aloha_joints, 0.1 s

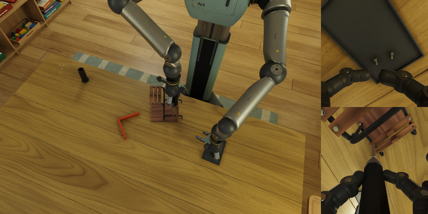R joints 99 18 -117 101 -59 5 3, 495 -42 207, 0 10 -99, -98 19 2, 22, tips 0 -22 144, 23 77 145, 0 18 145, -23 78 145. L joints 66 20 -91 48 -68 -10 -19, 613 206 35, -1 -1 -100, 71 70 -1, 9, tips 0 14 129, 23 -102 129, 0 -12 131, -23 -96 135. Torso joints 838. Base. Camera 1106 123 1143, -50 -20 -85, -37 93 0
[1.156, 0.347, -1.592, 0.838, -1.186, -0.173, -0.327, 0.07, 0.000, 0.014, 0.129, 0.023, -0.102, 0.129, 0.000, -0.012, 0.131, -0.023, -0.096, 0.135, 1.734, 0.317, -2.042, 1.761, -1.030, 0.089, 0.059, 0.17, 0.000, -0.022, 0.144, 0.023, 0.077, 0.145, 0.000, 0.018, 0.145, -0.023, 0.078, 0.145, 0.838, 0.000, 0.000, 0.000]

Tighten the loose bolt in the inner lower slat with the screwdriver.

[1.156, 0.347, -1.592, 0.839, -1.186, -0.173, -0.326, 0.07, 0.000, 0.014, 0.129, 0.023, -0.102, 0.129, 0.000, -0.012, 0.131, -0.023, -0.100, 0.131, 1.733, 0.317, -2.042, 1.760, -1.030, 0.089, 0.059, 0.05, 0.000, -0.002, 0.137, 0.023, 0.077, 0.145, 0.000, -0.013, 0.128, -0.023, 0.078, 0.145, 0.838, 0.000, 0.000, 0.000]
